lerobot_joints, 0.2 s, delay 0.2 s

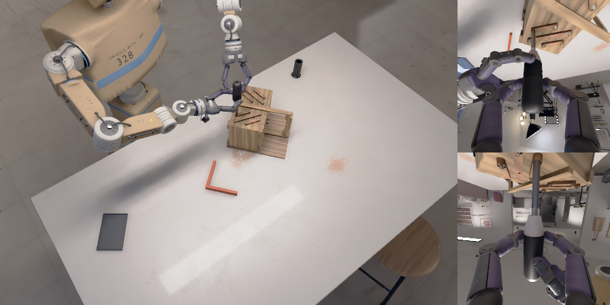R joints 76 24 -99 93 6 -11 -13, 519 65 1036, 50 85 -19, -86 51 0, 28, tips 0 -22 146, 0 22 146. L joints 106 27 -90 93 -59 0 23, 518 71 1075, 40 -47 -78, 74 67 -2, 28, tips 0 21 145, 0 -23 146. Torso joints 509. Base. Camera 996 -780 2135, -28 47 -84, 85 52 0
{"right_j1.pos": 76.3, "right_j2.pos": 24.2, "right_j3.pos": -99.2, "right_j4.pos": 93.5, "right_j5.pos": 6.1, "right_j6.pos": -11.0, "right_j7.pos": -12.6, "right_grip.pos": 22, "right_thumb_x.pos": 0.0, "right_thumb_y.pos": -22.4, "right_thumb_z.pos": 145.6, "right_index_x.pos": 0.0, "right_index_y.pos": 22.2, "right_index_z.pos": 145.7, "left_j1.pos": 105.6, "left_j2.pos": 26.6, "left_j3.pos": -89.9, "left_j4.pos": 93.3, "left_j5.pos": -59.2, "left_j6.pos": 0.1, "left_j7.pos": 23.0, "left_grip.pos": 22, "left_thumb_x.pos": 0.0, "left_thumb_y.pos": 21.0, "left_thumb_z.pos": 144.6, "left_index_x.pos": 0.0, "left_index_y.pos": -23.5, "left_index_z.pos": 146.4, "t1.pos": 508.9, "forward.pos": 0.0, "left.pos": 0.0, "turn_left.pos": 0.0}

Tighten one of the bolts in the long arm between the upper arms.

{"right_j1.pos": 77.0, "right_j2.pos": 24.6, "right_j3.pos": -98.8, "right_j4.pos": 94.4, "right_j5.pos": 5.3, "right_j6.pos": -11.3, "right_j7.pos": -12.0, "right_grip.pos": 29, "right_thumb_x.pos": 0.0, "right_thumb_y.pos": -28.4, "right_thumb_z.pos": 145.7, "right_index_x.pos": 0.0, "right_index_y.pos": 27.5, "right_index_z.pos": 146.3, "left_j1.pos": 106.1, "left_j2.pos": 26.5, "left_j3.pos": -89.8, "left_j4.pos": 93.1, "left_j5.pos": -59.8, "left_j6.pos": 0.6, "left_j7.pos": 23.1, "left_grip.pos": 10, "left_thumb_x.pos": 0.0, "left_thumb_y.pos": -5.1, "left_thumb_z.pos": 133.1, "left_index_x.pos": 0.0, "left_index_y.pos": 17.5, "left_index_z.pos": 125.0, "t1.pos": 508.8, "forward.pos": 0.0, "left.pos": -0.1, "turn_left.pos": 0.0}
